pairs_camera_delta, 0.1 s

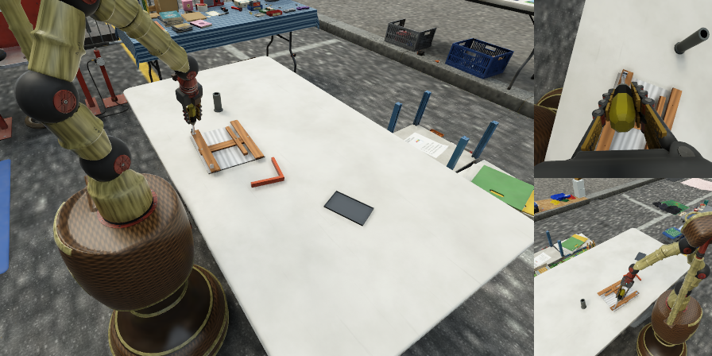R -311 -254 1275, -14 42 89, 68 -61 40, 32. Base. Camera 814, -1 -74 -68

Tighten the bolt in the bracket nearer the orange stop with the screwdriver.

position x=-1 y=-5 z=-4 rotation rx=+0.1 ry=+0.0 rz=+0.0 grip=-32 | base forward=+0 left=+0 turn_left=+0.0
